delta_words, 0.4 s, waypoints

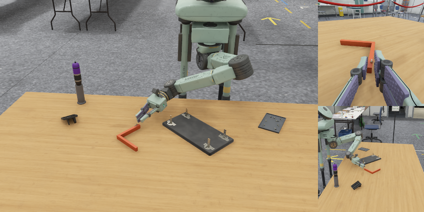R -91 742 1186, -62 27 -74, -77 -2 64, 13. Base. Camera 788, 0 50 87, 100 1 0

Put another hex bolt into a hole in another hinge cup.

R left 6 down 11 near 3 tipnear 1 tipright 1 B500500500
